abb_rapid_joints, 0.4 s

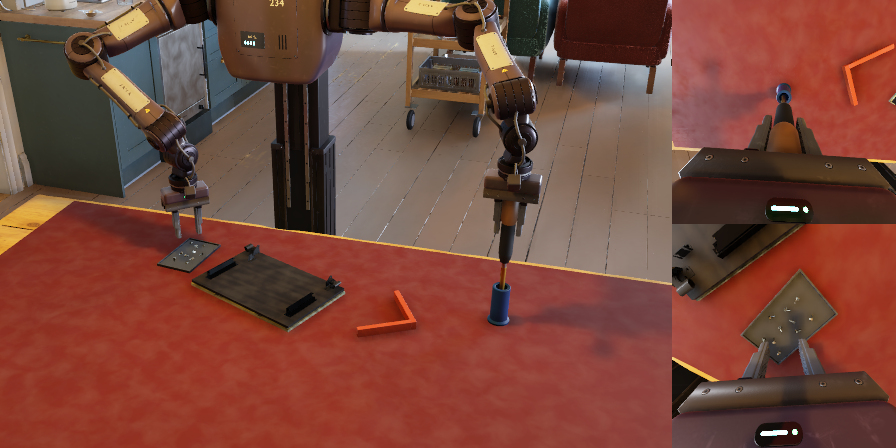R joints 66 41 -111 106 -58 -27 -72, 333 -152 63, 0 0 -100, 69 -73 0, 42. L joints 102 76 -123 58 -73 14 -106, 412 642 231, 0 0 -100, 0 -100 0, 34. Torso joints 844. Base. Camera 1922 746 1007, -85 -27 -46, -30 95 -1
T_ROB_R: MoveAbsJ [66.4,40.9,-111.4,106.4,-58.2,-27.2,-72.4], vmax, fine, tool0;
T_ROB_R: g_MoveTo 41.9;
T_ROB_L: MoveAbsJ [101.5,75.6,-122.7,58.4,-72.8,13.7,-105.8], vmax, fine, tool0;
T_ROB_L: g_MoveTo 34.2;
Set_torso [844.0];
Set_base [0.0,0.0,0.0];

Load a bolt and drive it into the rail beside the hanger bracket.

T_ROB_R: MoveAbsJ [64.7,37.8,-115.0,101.5,-52.5,-27.3,-87.8], vmax, fine, tool0;
T_ROB_R: g_MoveTo 9.9;
T_ROB_L: MoveAbsJ [109.1,78.9,-118.4,65.7,-83.0,8.7,-101.2], vmax, fine, tool0;
T_ROB_L: g_MoveTo 0.1;
Set_base [0.0,0.2,0.0];
